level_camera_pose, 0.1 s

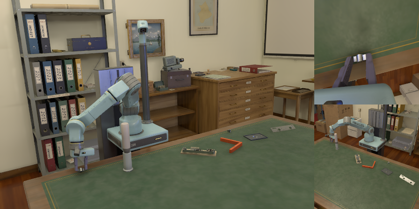R -396 575 1168, -1 97 -26, -87 -14 -48, 33. Base. Camera 608, -1 24 97, 100 4 0
R401644542499597474413486452033 B500500500

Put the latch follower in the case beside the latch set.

R401644541489599500411490455028
